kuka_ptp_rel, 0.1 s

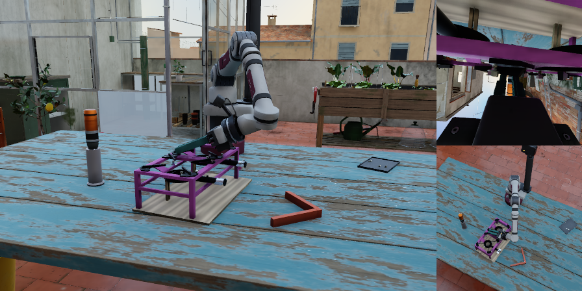R joints -26 64 71 -91 111 -75, 446 -1 118, -1 -92 -40, 100 -2 0, 10. Camera 1343 339 364, -94 -25 -24, -26 97 1

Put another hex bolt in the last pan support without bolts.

PTP_REL {A1 -0.31, A2 -1.88, A3 0.89, A4 0.31, A5 0.78, A6 -0.39}
